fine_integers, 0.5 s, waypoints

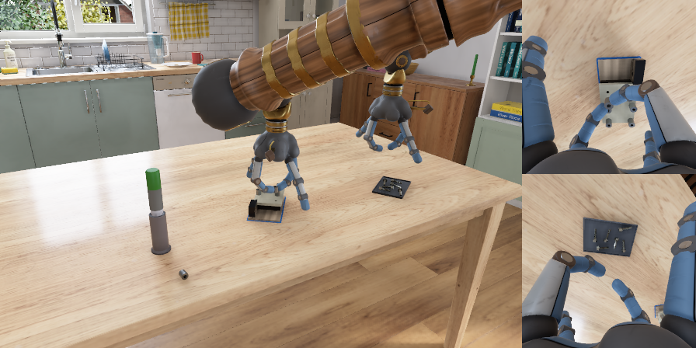R 570 -390 129, 0 0 -100, 38 92 0, 24, tips 0 -22 163, 144 0 159, 0 22 163, -144 0 160. L 695 -3 66, 0 0 -100, 17 98 0, 11, tips 0 15 163, 131 0 168, 0 -16 164, -132 0 169. Base. Camera 19 726 524, 66 -65 -38, -70 -71 0
57030,-39008,12886,-6111,-30793,7,2382,0,-2190,16317,14404,-13,15940,4,2152,16313,-14363,-5,15974,69500,-318,6598,-2755,-31280,-65,1144,0,1485,16307,13145,25,16819,14,-1618,16353,-13151,26,16853,0,0,0

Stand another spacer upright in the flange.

57025,-38996,12893,-6111,-30797,9,2343,0,-2111,16341,14585,-14,15773,4,2159,16333,-14638,-5,15711,69322,-380,5509,-2754,-31281,-65,0,0,1207,16156,13226,25,16772,-87,-1129,16076,-13173,26,16806,-12,3,2
